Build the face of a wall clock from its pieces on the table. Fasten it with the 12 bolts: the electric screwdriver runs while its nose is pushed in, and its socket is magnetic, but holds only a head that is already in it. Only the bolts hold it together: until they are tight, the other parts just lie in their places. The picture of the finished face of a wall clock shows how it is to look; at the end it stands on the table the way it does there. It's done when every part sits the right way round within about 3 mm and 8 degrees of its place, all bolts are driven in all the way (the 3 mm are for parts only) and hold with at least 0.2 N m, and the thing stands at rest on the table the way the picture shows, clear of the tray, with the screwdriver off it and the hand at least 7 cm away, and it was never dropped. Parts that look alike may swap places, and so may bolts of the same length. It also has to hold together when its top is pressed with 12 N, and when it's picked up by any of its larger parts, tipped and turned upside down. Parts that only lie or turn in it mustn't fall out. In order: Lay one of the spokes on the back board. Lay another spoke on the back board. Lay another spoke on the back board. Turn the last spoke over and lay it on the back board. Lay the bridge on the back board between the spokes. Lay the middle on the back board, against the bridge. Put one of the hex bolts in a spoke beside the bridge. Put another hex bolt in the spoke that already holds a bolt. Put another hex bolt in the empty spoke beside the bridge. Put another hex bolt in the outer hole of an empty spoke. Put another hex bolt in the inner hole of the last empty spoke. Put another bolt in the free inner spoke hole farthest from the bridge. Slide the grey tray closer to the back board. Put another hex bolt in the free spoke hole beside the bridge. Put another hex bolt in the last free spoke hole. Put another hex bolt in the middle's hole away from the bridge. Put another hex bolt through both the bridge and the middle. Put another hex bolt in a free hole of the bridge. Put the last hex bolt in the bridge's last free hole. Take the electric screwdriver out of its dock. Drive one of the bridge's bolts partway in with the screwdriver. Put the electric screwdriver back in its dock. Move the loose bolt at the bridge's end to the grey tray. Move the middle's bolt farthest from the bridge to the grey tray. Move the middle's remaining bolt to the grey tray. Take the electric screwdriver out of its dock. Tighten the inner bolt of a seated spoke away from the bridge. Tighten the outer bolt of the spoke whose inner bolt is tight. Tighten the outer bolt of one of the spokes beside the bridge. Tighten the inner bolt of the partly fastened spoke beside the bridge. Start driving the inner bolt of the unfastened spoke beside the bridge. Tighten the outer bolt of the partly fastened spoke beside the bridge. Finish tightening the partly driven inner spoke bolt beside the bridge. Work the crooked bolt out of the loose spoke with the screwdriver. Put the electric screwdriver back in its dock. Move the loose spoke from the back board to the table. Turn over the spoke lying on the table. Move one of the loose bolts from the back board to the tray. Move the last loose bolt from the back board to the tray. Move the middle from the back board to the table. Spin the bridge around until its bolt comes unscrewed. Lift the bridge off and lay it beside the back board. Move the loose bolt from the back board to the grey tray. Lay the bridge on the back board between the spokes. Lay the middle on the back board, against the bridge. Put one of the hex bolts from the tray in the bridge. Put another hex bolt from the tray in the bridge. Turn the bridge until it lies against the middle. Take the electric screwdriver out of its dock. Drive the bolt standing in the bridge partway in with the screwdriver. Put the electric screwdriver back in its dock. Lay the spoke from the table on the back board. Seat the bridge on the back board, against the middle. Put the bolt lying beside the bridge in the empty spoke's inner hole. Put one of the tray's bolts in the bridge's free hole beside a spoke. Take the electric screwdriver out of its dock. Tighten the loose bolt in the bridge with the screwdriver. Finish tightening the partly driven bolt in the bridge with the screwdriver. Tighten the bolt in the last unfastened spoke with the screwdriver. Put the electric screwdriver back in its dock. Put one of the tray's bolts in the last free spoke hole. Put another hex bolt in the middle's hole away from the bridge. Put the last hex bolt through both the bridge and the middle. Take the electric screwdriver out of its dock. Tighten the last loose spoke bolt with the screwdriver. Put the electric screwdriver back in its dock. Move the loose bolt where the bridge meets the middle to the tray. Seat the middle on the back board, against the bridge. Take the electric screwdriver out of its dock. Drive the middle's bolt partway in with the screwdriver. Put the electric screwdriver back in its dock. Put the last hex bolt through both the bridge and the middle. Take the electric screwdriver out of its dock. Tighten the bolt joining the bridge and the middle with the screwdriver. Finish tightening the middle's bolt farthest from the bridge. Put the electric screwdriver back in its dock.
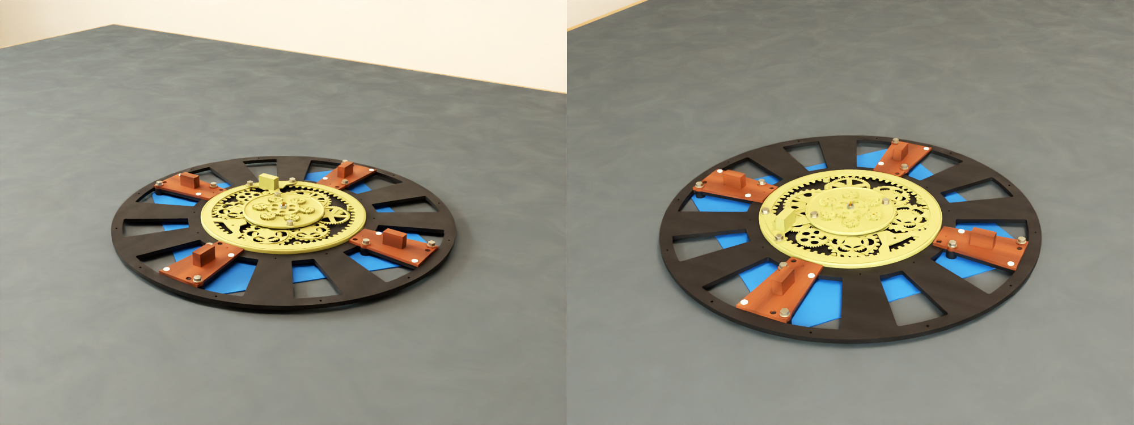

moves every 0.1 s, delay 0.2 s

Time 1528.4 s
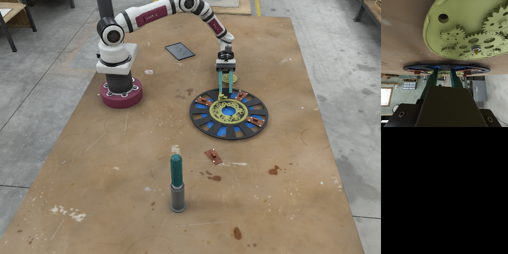C543 R540695510498554416600494494029

hold
hold
hold
hold
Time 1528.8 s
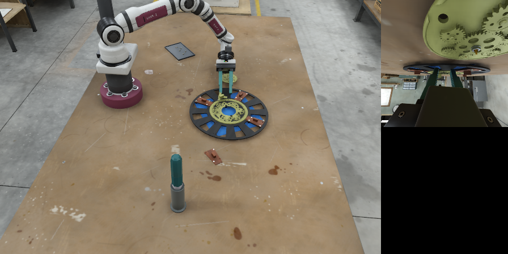C543 R540695510498554416600494494029

hold
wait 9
R498503499
hold
R498503499501500505500
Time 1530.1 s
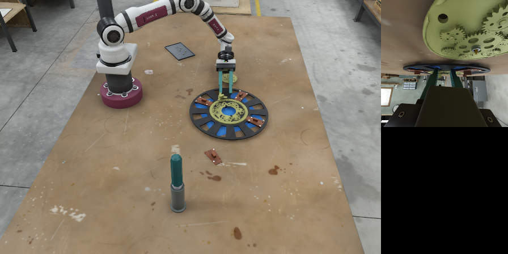C543 R540695510498554416600494494029

R498504499501500506500
R498504499501500506500
hold
hold
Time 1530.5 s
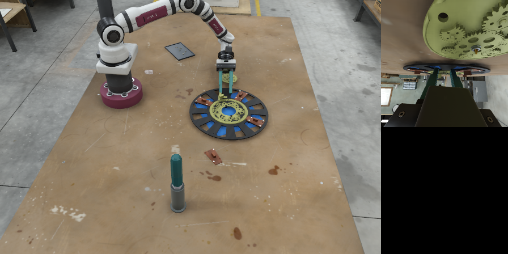C543 R540695510497554416600495494029

hold
hold
hold
hold
hold
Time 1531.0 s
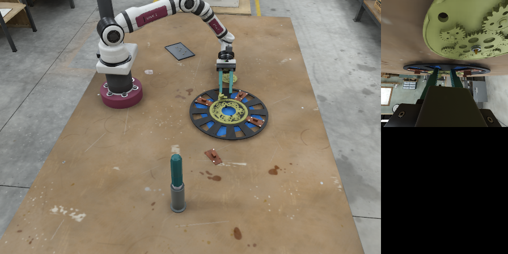C543 R540695509497554416600496494029

hold
hold
hold
hold
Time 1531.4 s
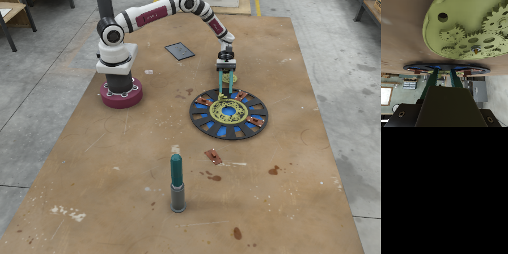C543 R540695509497554416600496494029

hold
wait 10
R498504499501499506500
R498504498501499507500
R498504498501500507500
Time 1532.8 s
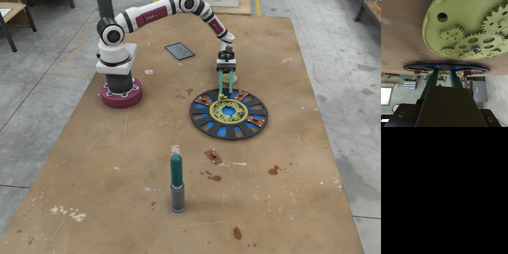C543 R540695509497554416600496494029

R498504498501500507500
hold
hold
hold
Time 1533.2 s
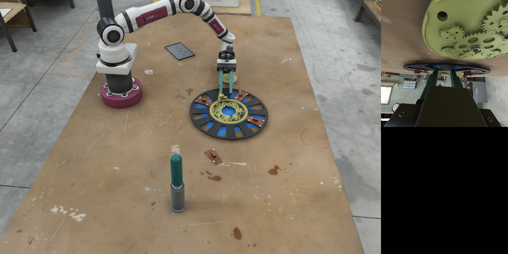C543 R540695509496554416600498494029

hold
hold
hold
hold
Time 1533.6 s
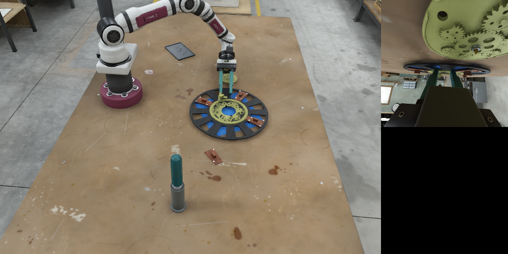C543 R540695509496554416600498494029

hold
hold
hold
hold
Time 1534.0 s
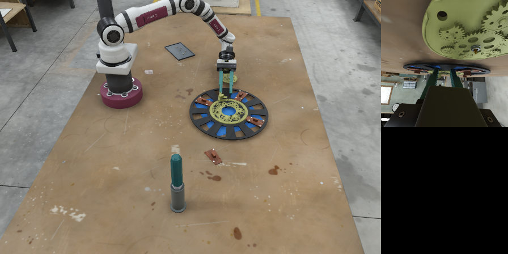C543 R540695509496554416600498494029

hold
hold
hold
hold
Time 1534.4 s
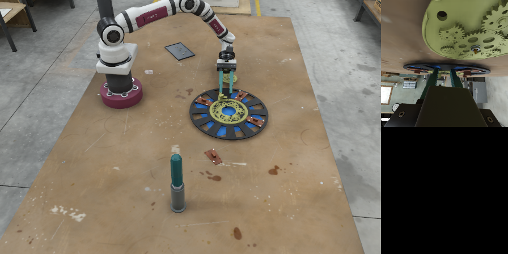C543 R540695509496554416600498494029

hold
hold
hold
hold
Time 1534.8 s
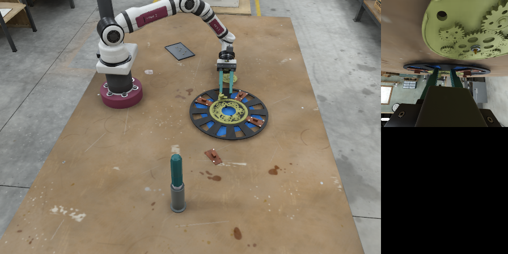C543 R540695509496554416600498494029

hold
hold
hold
hold
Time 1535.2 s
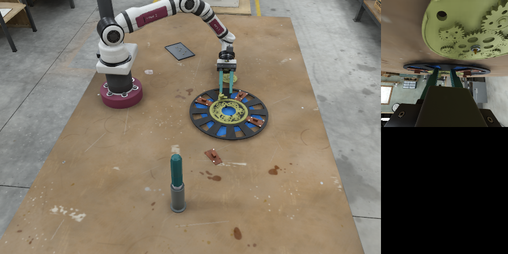C543 R540695509496554416600498494029

hold
hold
hold
hold
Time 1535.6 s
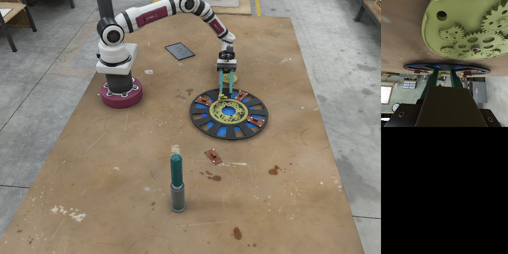C543 R540695509496554416600498494029

hold
hold
hold
hold
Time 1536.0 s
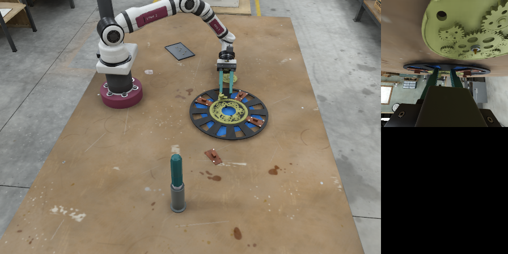C543 R540695509496554416600498494029

hold
hold
hold
hold
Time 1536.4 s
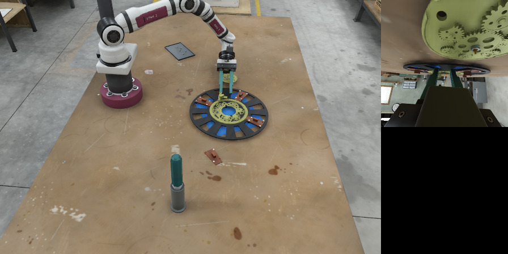C543 R540695509496554416600498494029

hold
hold
hold
hold
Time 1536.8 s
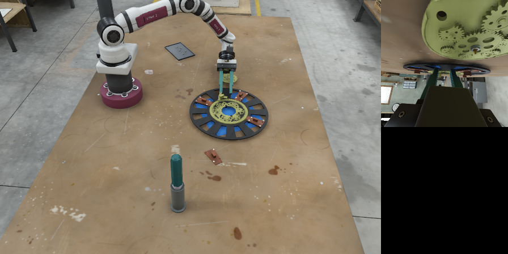C543 R540695509496554416600498494029

hold
hold
hold
hold
